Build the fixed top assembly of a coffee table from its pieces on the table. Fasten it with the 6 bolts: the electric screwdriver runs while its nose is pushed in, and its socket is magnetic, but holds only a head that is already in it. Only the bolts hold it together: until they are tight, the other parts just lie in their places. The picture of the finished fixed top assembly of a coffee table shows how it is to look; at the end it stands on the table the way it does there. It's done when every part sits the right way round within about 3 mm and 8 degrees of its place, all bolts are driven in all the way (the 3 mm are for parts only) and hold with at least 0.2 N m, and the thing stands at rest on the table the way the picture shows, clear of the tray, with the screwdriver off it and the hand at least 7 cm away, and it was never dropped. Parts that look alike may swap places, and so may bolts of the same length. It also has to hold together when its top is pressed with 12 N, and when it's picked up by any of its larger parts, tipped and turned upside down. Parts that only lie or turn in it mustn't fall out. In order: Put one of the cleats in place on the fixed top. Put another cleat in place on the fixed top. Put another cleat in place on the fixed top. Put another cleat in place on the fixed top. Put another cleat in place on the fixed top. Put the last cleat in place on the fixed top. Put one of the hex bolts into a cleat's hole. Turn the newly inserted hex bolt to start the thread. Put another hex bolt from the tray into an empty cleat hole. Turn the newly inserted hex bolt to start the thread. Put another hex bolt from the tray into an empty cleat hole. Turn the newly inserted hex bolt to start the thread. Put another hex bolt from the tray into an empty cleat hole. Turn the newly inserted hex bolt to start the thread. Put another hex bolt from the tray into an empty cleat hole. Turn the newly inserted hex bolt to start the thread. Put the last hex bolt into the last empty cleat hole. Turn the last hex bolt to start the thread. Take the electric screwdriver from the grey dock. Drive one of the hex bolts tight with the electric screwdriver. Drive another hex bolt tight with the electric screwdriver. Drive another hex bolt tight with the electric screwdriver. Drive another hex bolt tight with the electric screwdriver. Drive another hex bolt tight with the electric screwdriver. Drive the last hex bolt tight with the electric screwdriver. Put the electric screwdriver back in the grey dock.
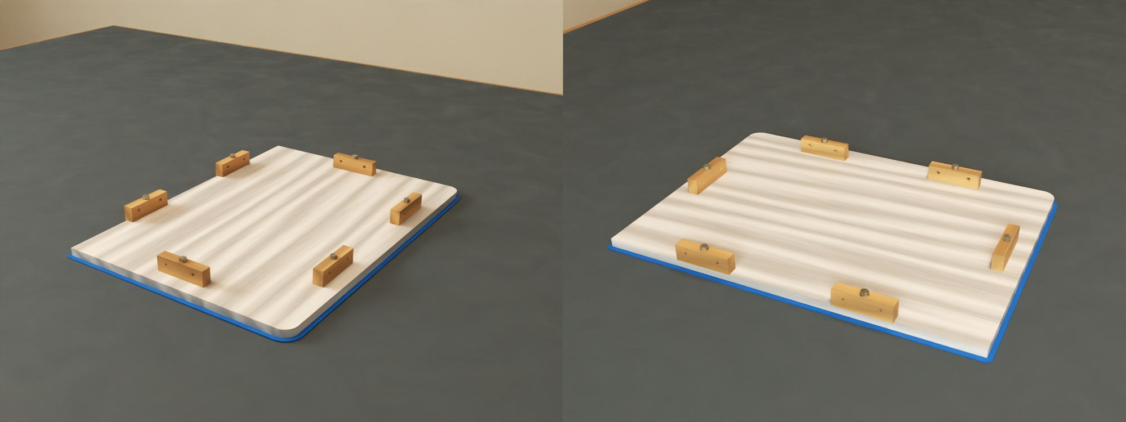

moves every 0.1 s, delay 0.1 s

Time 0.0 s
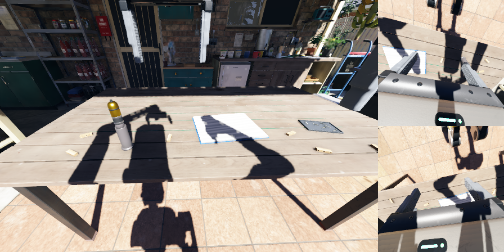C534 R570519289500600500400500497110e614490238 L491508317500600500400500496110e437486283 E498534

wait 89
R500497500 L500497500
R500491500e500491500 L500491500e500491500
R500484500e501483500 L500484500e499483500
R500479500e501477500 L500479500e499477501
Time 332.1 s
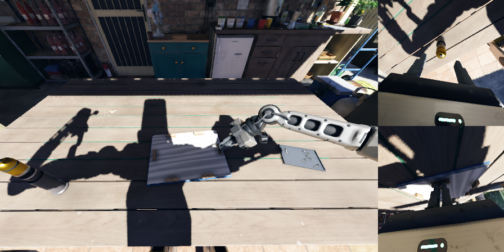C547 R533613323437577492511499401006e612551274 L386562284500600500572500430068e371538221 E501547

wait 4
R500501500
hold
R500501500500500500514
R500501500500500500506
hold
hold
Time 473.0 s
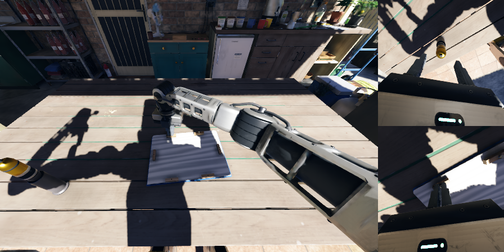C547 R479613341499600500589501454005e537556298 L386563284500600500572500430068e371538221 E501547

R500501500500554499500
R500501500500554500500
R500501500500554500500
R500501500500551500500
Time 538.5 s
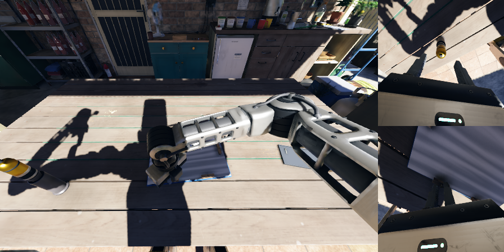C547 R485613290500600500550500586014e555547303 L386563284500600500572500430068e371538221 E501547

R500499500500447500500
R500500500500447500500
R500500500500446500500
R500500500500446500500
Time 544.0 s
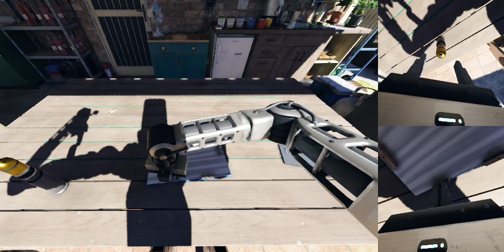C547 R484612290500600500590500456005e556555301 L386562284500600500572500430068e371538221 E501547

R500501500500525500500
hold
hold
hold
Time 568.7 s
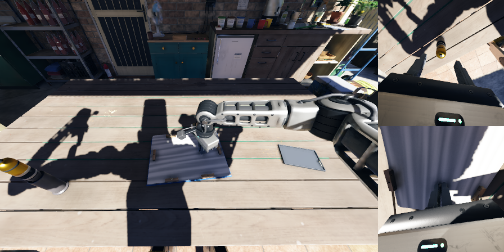C547 R513618321500600500449500586006e580547299 L386562284500600500572500430068e371538221 E501547

hold
hold
hold
hold
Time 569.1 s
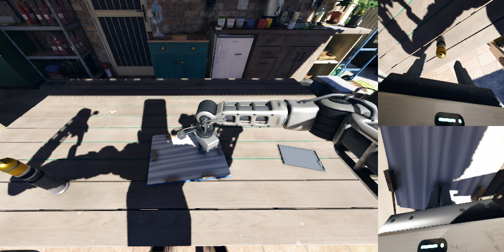C547 R513618321500600500449500586006e580547299 L386562284500600500572500430068e371538221 E501547

hold
hold
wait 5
R500501500500500500515
R500501500500500500506
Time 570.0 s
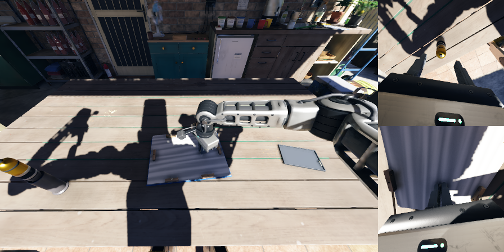C547 R513618321500600500449500586011e580547299 L386562284500600500572500430068e371538221 E501547

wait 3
R500500500
R500498500
R500490501500503499500
R501482501501507499500
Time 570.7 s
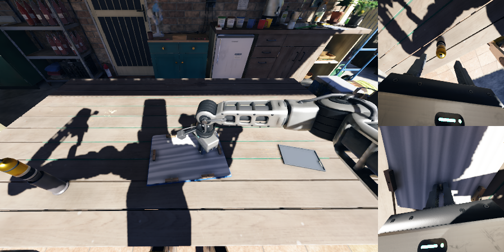C547 R513617321500600500450500586012e580546299 L386562284500600499572500430068e371538221 E501547

R500486500503515497500
R501495500504524495500
R500499500505528495500
R500499500506530495500
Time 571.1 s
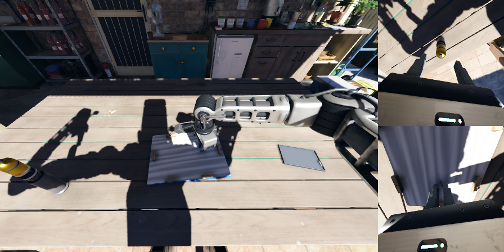C547 R513612322506600504475498597012e578545300 L386562284500600499572500430068e371538221 E501547

R500499500507531495500
R500499500508531495526
R500500500509531496500
R500500500510531497500
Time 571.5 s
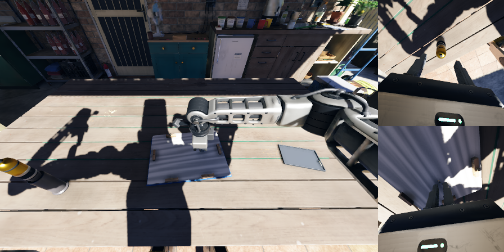C547 R513612322516598510520487597037e573546301 L386562284500600499572500430068e371538221 E501547

R500500500510531497500
R500499500511530498500
R500499500512530498500
R500499500513530498500
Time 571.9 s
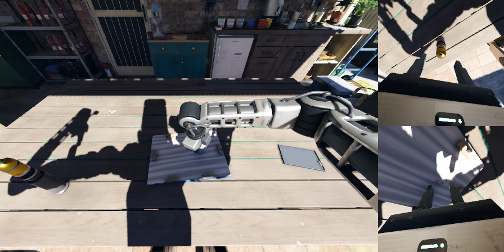C547 R514612322526595516560471574038e569548302 L386562284500600499572500430068e371538221 E501547

R500499501513529499500
R500499500514529500500e489499502
R500499500515529500500e487492504
R500498500516528500500e485486505
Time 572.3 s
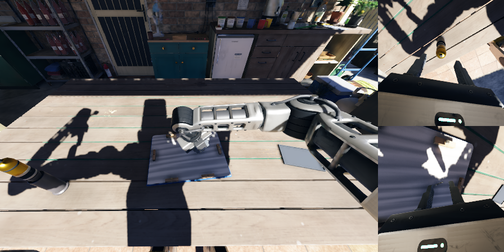C547 R513611322536591522587458528038e564548303 L386562284500600499572500430068e371538221 E501547

R501499500516528500500e485483505
R501499500517528501500e484484504
R500499500518527502500e484488503
R500499500518526502500e483488502
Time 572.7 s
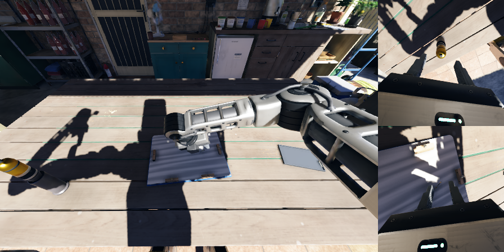C547 R514611322545585528589459480038e557542304 L386563284500600499572500430068e371538221 E501547

R500499499519526502500e482488502
R500498500520526503500e483490501
R500499500520525503500
R500499501521524503500
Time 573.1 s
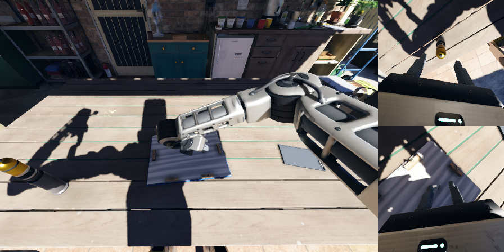C547 R514610322554578532574475437038e550538304 L386562284500600500572500430068e371538221 E501547

R500501500520522504500
R500499500518519504500
R500499499513513502500
R500500499507507501500
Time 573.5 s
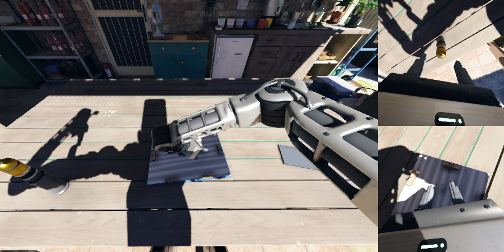C547 R514610322559572536555496416038e547542304 L386563284500600499572500430068e371538221 E501547

R500500500503503501500
hold
hold
hold
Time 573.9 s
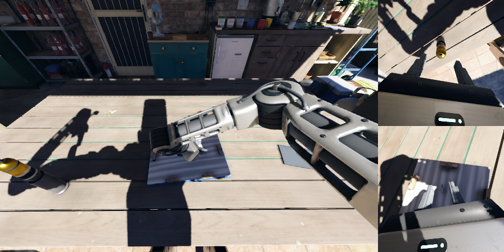C547 R514610321560571536551500414038e547542304 L386563284500600499572500430068e371538221 E501547

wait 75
R500501500500501500475
R500506500500504500500
R500510501500507500500
R501512501500506499500
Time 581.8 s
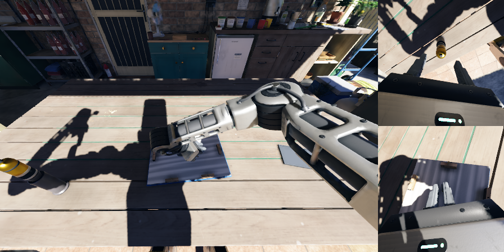C547 R514612322562571533546500411013e545544303 L386563284500600500572500430068e371538221 E501547

R501511500500503499500
R500508499500501500500
R499504500
R499502500
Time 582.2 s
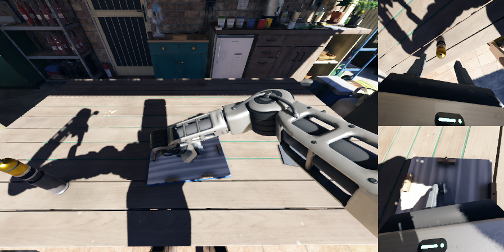C547 R514616322564571531544500410013e544546302 L386563284500600500572500430068e371538221 E501547

R500502500
R500502500
R500502500500500500487
hold
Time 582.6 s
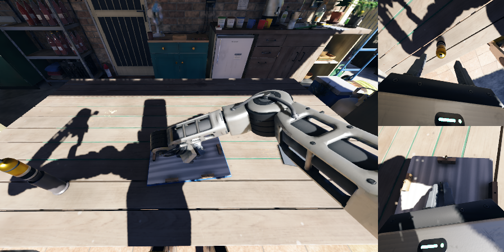C547 R514616322564570531544500410006e544547302 L386563284500600500572500430068e371538221 E501547

hold
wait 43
R500499500499500501500
R500493499497499501500
R501489496492497502500e506486504
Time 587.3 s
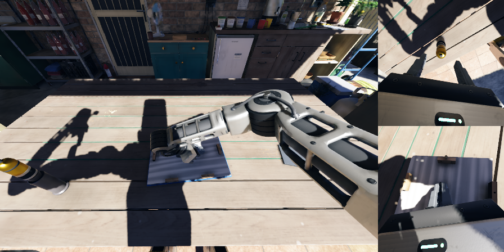C547 R514615321563571530544499410006e545546303 L386563284500600499572500430068e371538221 E501547

R501491492484494503500e509480505
R502495488478491505500
R502497485473488507500
R502497484471487508500
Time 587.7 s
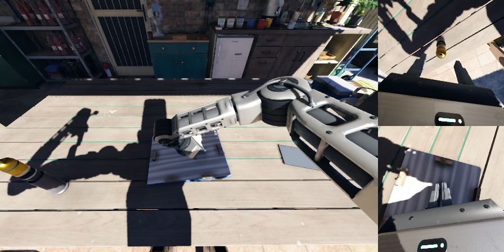C547 R514612317555583514557476421006e551540304 L386562284500600499572500430068e371538221 E501547

R502497484472486509500
R502497483472485511500
R502497482473485513500
R502497483474485514500
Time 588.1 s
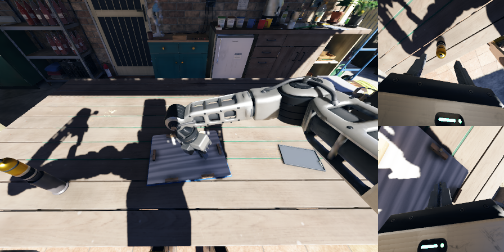C547 R515610308538591484579459455006e561540304 L386562284500600500572500430068e371538221 E501547

R502497483474484515500
R502497484475484516500
R502496484476485518500
R503496484478485519500
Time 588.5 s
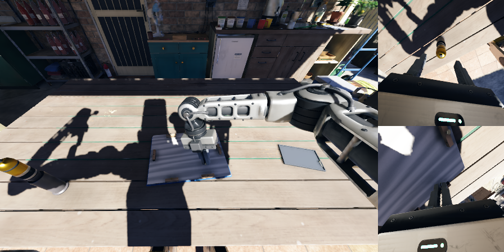C547 R516609302524589461594468486006e570545302 L386562284500600500572500430068e371538221 E501547

R503497484479486520500
R502498486481488518500
R501500490486491514500
R500502493492494510500
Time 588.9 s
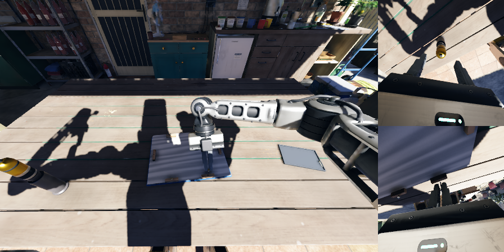C547 R517608296510580440599494509006e576550299 L386562284500600500572500430068e371538221 E501547

R500504497
hold
R500502500500500500500
hold
